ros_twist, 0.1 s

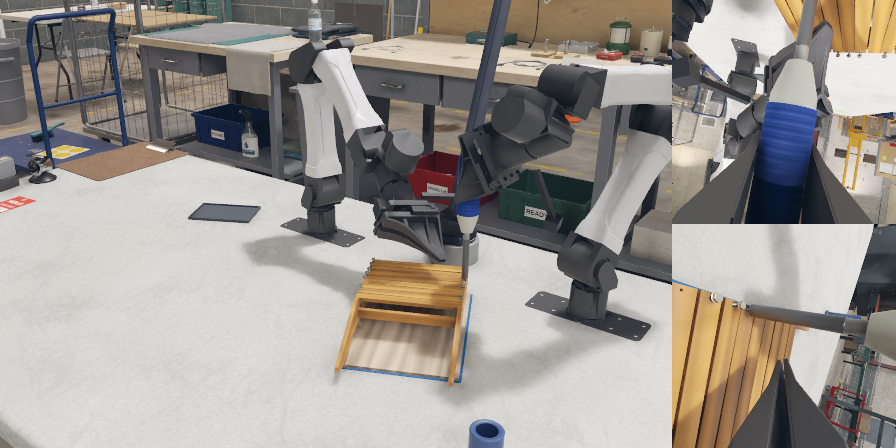R 204 92 107, 52 68 -51, 17 50 85, 3. L 187 128 219, -3 -87 -49, 100 -3 -2, 37. Camera 1150 657 618, -71 -59 -38, -64 77 -2

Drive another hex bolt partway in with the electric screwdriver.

right_twist: {linear: {x: 0.000, y: 0.000, z: 0.000}, angular: {x: 0.00, y: 0.00, z: 0.00}}
right_gripper: {position: 0.002}
left_twist: {linear: {x: 0.004, y: -0.001, z: -0.005}, angular: {x: 0.01, y: 0.03, z: 0.00}}
left_gripper: {position: 0.027}
